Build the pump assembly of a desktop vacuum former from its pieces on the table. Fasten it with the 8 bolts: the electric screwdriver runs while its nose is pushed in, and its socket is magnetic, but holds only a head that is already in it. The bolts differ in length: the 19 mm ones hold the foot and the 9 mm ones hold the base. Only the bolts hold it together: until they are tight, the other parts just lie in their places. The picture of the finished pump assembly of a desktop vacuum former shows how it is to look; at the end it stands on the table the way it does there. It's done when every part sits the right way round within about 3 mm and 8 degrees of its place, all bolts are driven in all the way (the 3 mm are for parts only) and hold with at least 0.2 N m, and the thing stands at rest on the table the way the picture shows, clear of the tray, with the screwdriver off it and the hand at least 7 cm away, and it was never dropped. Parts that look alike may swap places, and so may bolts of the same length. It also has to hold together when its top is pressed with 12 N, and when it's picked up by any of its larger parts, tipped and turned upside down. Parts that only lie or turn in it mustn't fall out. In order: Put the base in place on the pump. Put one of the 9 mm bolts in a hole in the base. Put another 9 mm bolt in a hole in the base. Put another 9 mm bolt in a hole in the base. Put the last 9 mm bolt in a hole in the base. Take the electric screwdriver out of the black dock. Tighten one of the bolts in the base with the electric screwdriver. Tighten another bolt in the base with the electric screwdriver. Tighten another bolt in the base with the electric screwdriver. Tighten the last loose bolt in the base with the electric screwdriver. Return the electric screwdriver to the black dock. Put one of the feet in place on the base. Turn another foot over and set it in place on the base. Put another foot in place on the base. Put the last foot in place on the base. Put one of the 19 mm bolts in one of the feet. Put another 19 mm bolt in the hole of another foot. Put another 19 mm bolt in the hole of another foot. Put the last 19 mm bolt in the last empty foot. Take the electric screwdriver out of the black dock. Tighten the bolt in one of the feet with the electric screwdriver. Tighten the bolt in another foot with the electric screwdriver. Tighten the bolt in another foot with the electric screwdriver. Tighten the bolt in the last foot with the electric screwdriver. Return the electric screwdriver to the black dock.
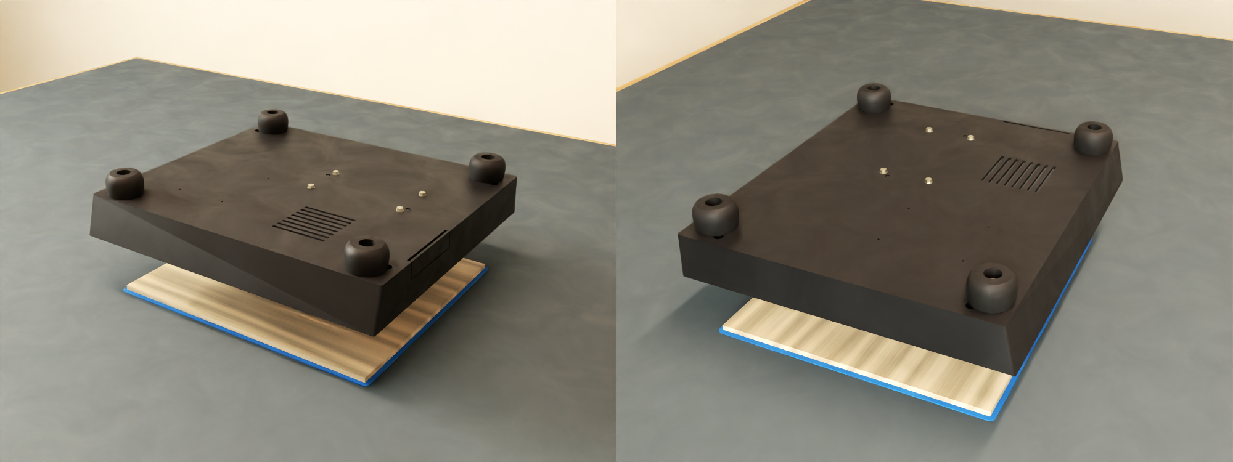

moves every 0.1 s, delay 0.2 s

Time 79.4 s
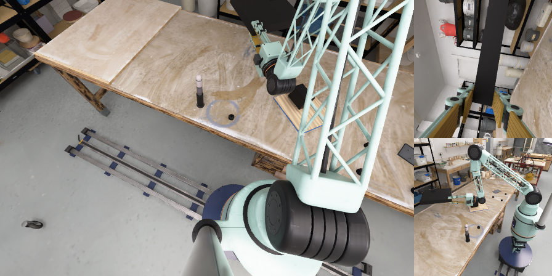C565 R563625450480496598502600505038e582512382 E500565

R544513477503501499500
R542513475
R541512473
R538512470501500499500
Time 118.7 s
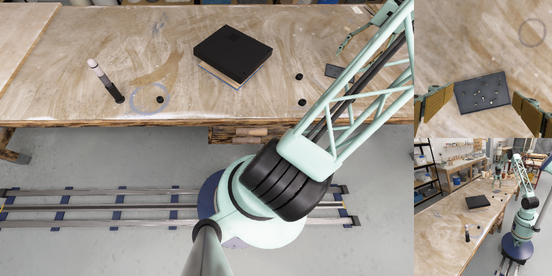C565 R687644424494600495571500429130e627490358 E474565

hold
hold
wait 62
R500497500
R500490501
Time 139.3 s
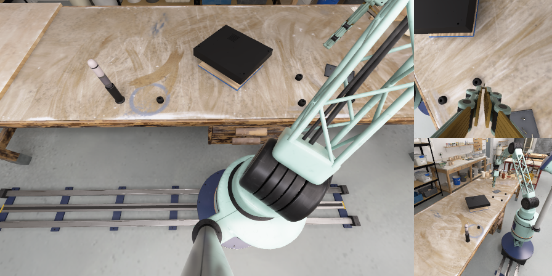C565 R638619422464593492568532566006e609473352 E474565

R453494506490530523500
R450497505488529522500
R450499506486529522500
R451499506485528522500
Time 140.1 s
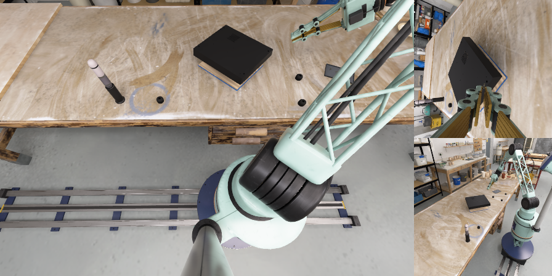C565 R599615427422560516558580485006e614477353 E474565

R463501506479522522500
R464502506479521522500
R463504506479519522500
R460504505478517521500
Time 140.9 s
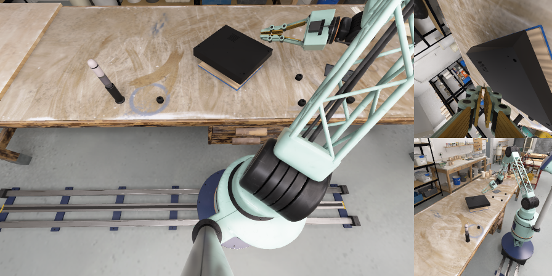C565 R566617432413528540485562423006e613484363 E474565

R463511504477511523500
R469512503479510521500
R477515502486507515500
R482518501493503508500
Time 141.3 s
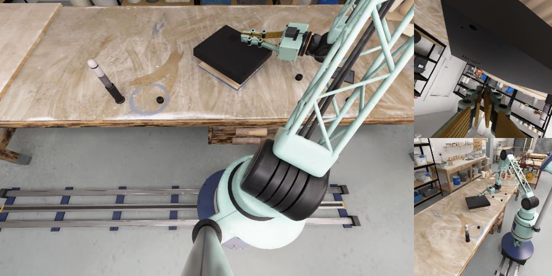C565 R546622435413515547457524413006e607493376 E474565

R491518501497500503500
R497515500
R500510500
hold
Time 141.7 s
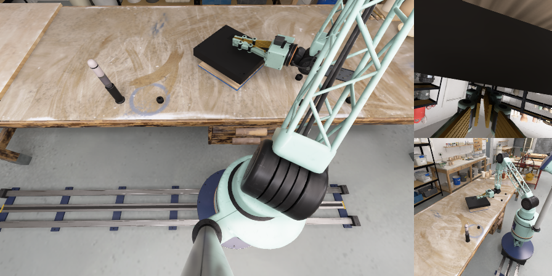C565 R538628435414509551450505414006e606503385 E474565

hold
hold
hold
hold
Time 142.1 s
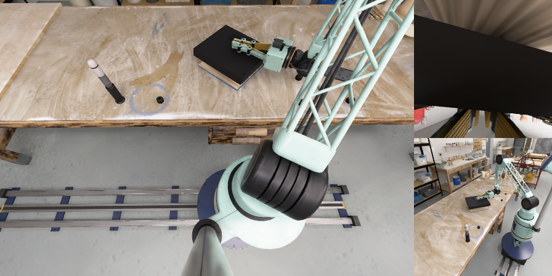C565 R538631435414509550450505413006e607505386 E474565

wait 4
R500502502501499500500
R500503503501498501500
R500503502
hold
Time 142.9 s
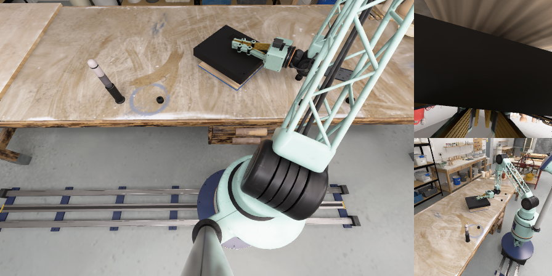C565 R538631436414509550451505413006e607505386 E474565

hold
hold
hold
hold
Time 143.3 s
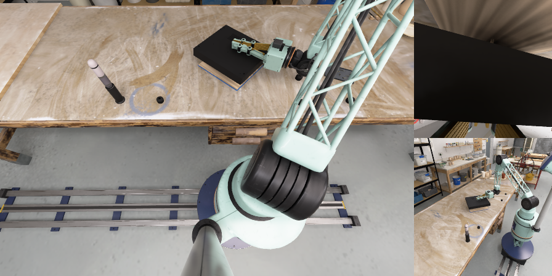C565 R538632436413508549452505413006e607507387 E474565

hold
hold
hold
hold
hold
R501500501
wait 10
R499500499500501500500
R499500499500502499500
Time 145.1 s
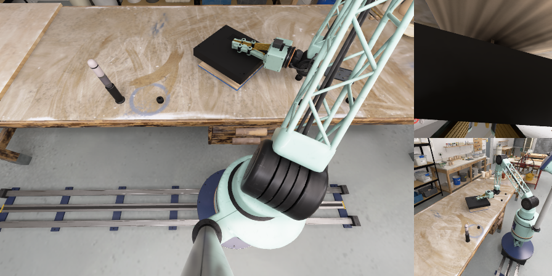C565 R539632436413508549452505413006e607507387 E474565

R499500499500502499500
hold
hold
hold
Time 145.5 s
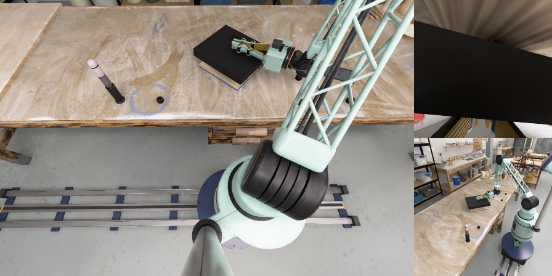C565 R538632436414509551450506414006e607506387 E474565

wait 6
R501500500500498500500
R501500501500497501500
R501500501
hold
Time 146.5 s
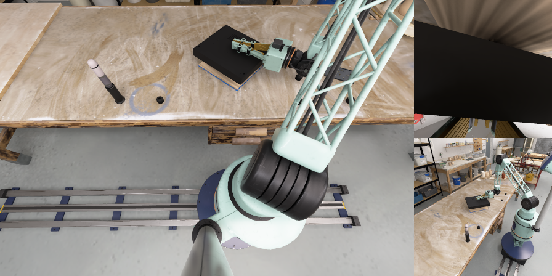C565 R538632436413509549451506413006e607506387 E474565

hold
hold
hold
hold
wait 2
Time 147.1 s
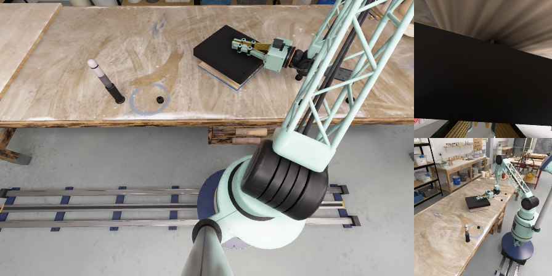C565 R539632436413508548452505412006e607507387 E474565

hold
hold
R500502500
R500503500
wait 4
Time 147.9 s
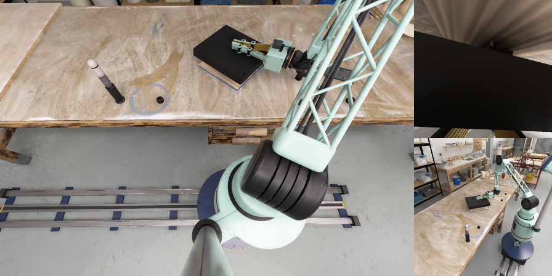C565 R538633436413508548452505412006e608508388 E474565

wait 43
R500501500
R500502500500500500510
hold
hold
hold
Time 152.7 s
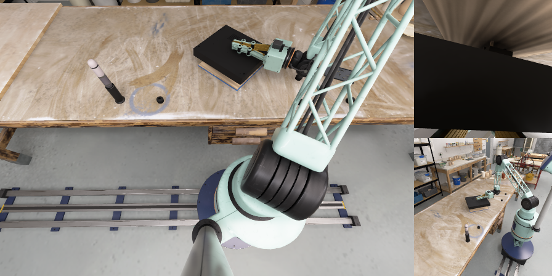C565 R538633436413509548452505412006e608508388 E474565

hold
hold
R500498500
R500492500
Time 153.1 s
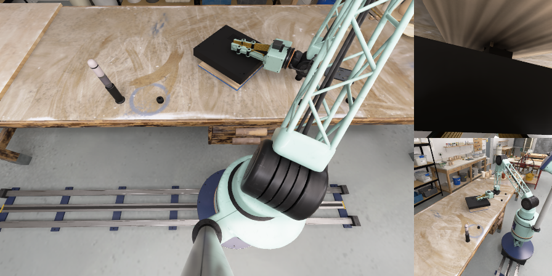C565 R539633436413508548452505412016e608508388 E474565

R502485500501500499503
R509480500505499495500
R518479499510497490500
R525482498518494485496
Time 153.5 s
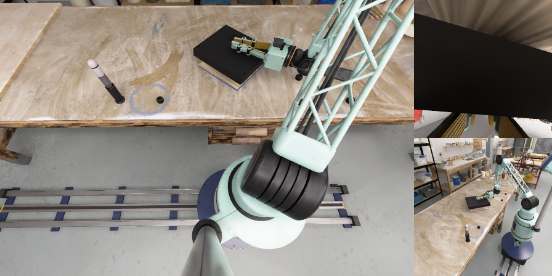C565 R539630436413509548452506412016e607505386 E474565

R529486498523491481500
R534490499526489479500
R540491499526489478506
R548493498526490479514
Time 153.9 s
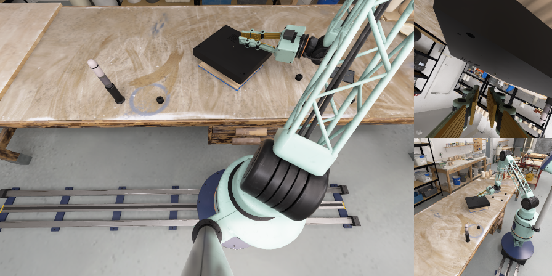C565 R548623435412516544463535414019e609494376 E474565

R551493496525491480500
R546495497525490480500
R537496499524487480485
R531499500523485480500
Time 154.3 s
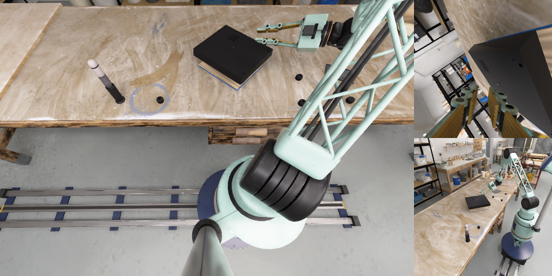C565 R567619434412527539492572431031e614487365 E474565

R529499499523483480500
R529498499523482481500
R530499499523481481500
R531500499522480481500
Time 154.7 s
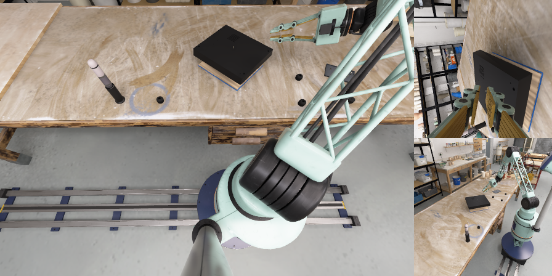C565 R582618434414539532527589463016e616484359 E474565

R533499499522479481500
R535500500521479482500
R537501499520478482500
R539502499520477482500
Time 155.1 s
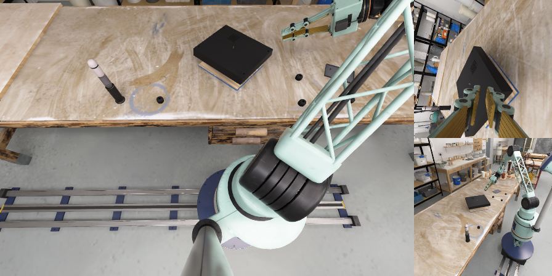C565 R596617433418553522556583505016e616481356 E474565

R540502499519476482500
R539503499517475482500
R537503499516474482500
R537503499515473482500
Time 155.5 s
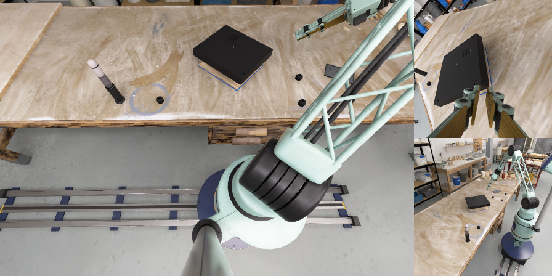C565 R612618433427567514565560547016e617480355 E474565

R537504498514472481500
R534506498512472481500
R532508498511472481500
R535510499510471481500
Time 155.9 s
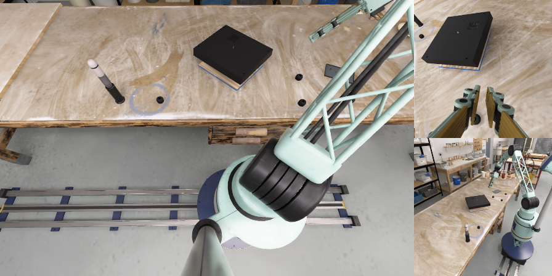C565 R628619432442581506550530581016e616479354 E474565

R538513499509471480500
R543518500508471480500
R544523500507471480500
R541527500507470480500
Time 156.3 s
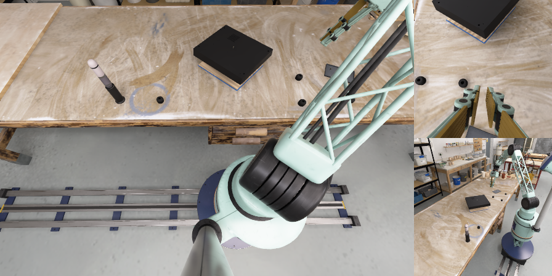C565 R643622431463593500517507598016e613478355 E474565

R535530499506470480500
R531531498506469480500
R528531499505469481500
R522527499505470482500
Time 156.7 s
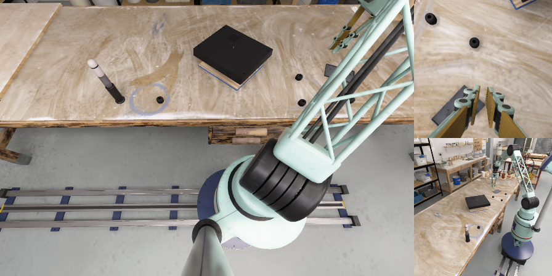C565 R661633431487599499474498597016e613479357 E474565

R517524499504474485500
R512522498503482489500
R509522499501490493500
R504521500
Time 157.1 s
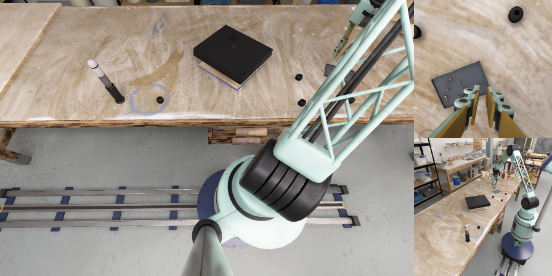C565 R671644430509599505436502577016e612479358 E474565

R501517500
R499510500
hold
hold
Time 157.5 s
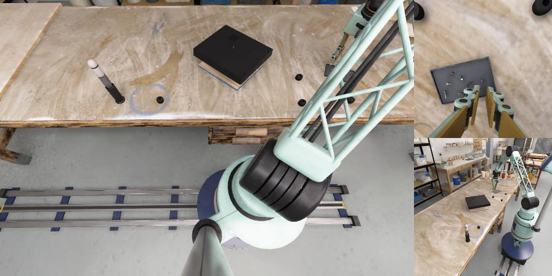C565 R674652430514599507429505571016e613482360 E474565

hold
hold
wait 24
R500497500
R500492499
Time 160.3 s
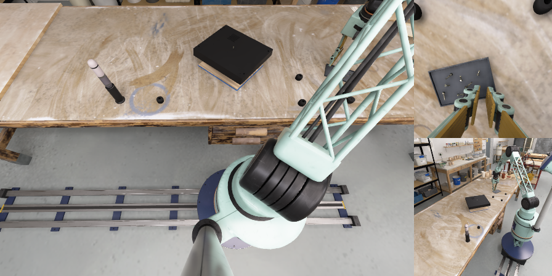C565 R674653430514599507430505571016e613483361 E474565

R501487495501502501540
R502483487501506502540
R505485478500510504540
R507491472500515505540
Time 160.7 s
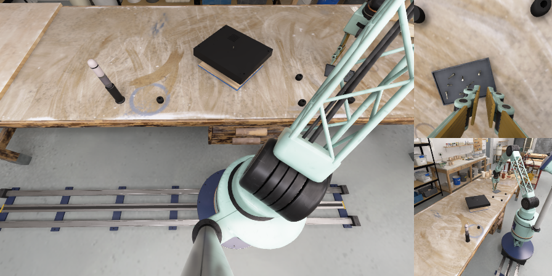C565 R674649428514599507431504573016e613481359 E474565

R509498473500515506540
R505499480500511505540
R503499489499506503540
R501500496499503501540
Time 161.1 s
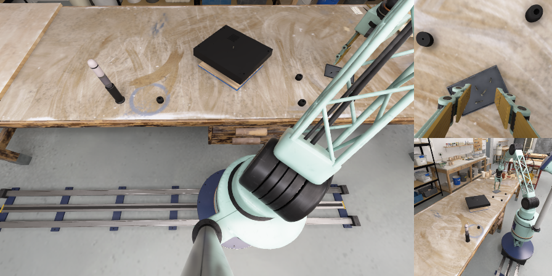C565 R677646418508599507446499584061e615477352 E474565

R500500499499501500540
R500500500499500500533
hold
hold
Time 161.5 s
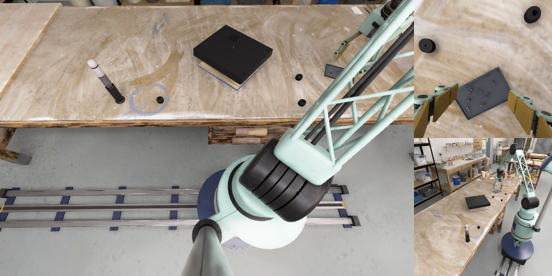C565 R677646416507600506450499586119e616477350 E474565

hold
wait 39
R500499500
R500493500
R498490501501499498460
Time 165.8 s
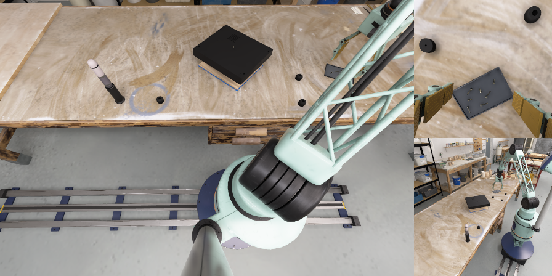C565 R677646416507600505450499586130e616477350 E474565

R492496507503498494460
R487509512505497491460
R487519512504498491460
R490521508503498494460
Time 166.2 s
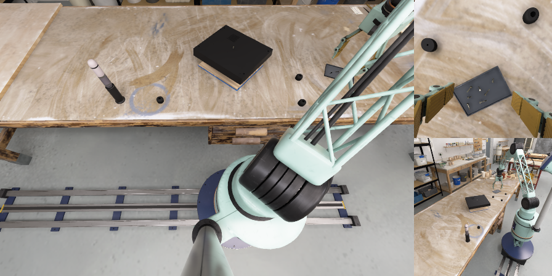C565 R676643417510599507448499586119e613474350 E474565

R494520505502499497460
R498514502501500499460
R500508501501500500460
R500502500500500500468
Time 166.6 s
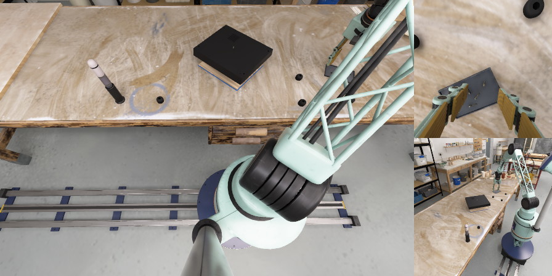C565 R672651421519597512446500584062e611476354 E474565

R500499499500500500500
hold
hold
hold
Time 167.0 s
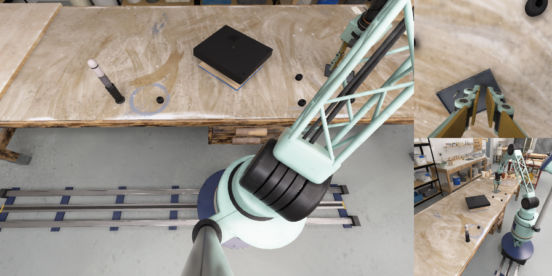C565 R672653421519597512446500584015e611477355 E474565

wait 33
R501503501
R502506501
R503508501
R502507501
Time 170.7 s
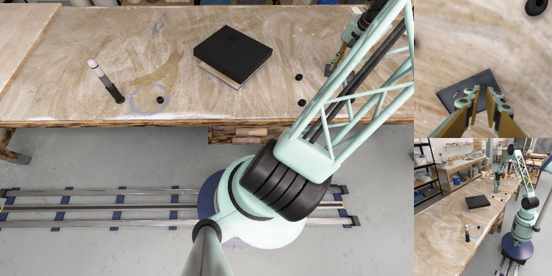C565 R672654421519597512446500584015e611477355 E474565

R501506501
hold
hold
hold
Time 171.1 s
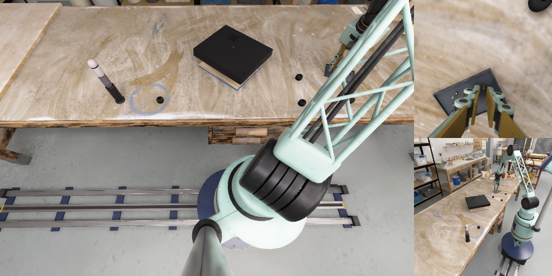C565 R673656422519597512446500584015e613479357 E474565

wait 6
R500501500500500500492
hold
R501501499
hold
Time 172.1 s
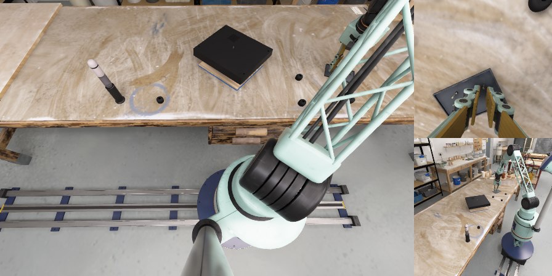C565 R673656422519597512446500584011e613479357 E474565

hold
R500501500500500500497
hold
hold
